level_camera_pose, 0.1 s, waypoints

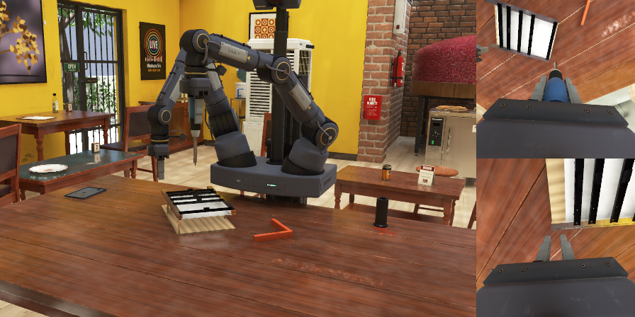R -281 411 1661, 0 100 0, 32 0 -95, 19. L -125 163 1366, -1 100 0, 48 1 -88, 34. Base. Camera 535, 0 20 98, 100 -2 0
R430603665500600500532500405019 L469541591499600500548501412034 B500500500

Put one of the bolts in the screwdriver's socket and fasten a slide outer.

R430603665501600500532500405019 L469541591498600500548501412024 B499568501
